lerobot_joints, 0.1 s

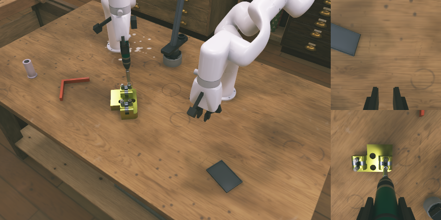R joints 56 -8 -7 115 -1 73 98, 347 -2 289, -1 -1 -100, -75 -66 1, 35. L joints 44 -35 -51 143 -30 64 14, 399 400 191, 1 0 -100, 1 -100 0, 21. Camera 1063 694 947, -57 -39 -72, -57 82 1
{"right_j1.pos": 56.3, "right_j2.pos": -7.7, "right_j3.pos": -7.1, "right_j4.pos": 115.1, "right_j5.pos": -0.8, "right_j6.pos": 73.1, "right_j7.pos": 97.9, "right_grip.pos": 39, "left_j1.pos": 44.4, "left_j2.pos": -35.4, "left_j3.pos": -50.9, "left_j4.pos": 143.4, "left_j5.pos": -29.8, "left_j6.pos": 63.8, "left_j7.pos": 14.2, "left_grip.pos": 23}

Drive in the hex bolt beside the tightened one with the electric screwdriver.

{"right_j1.pos": 56.2, "right_j2.pos": -7.8, "right_j3.pos": -7.1, "right_j4.pos": 116.1, "right_j5.pos": -0.8, "right_j6.pos": 72.2, "right_j7.pos": 97.9, "right_grip.pos": 1, "left_j1.pos": 44.4, "left_j2.pos": -35.4, "left_j3.pos": -50.9, "left_j4.pos": 143.3, "left_j5.pos": -29.8, "left_j6.pos": 63.8, "left_j7.pos": 14.2, "left_grip.pos": 23}
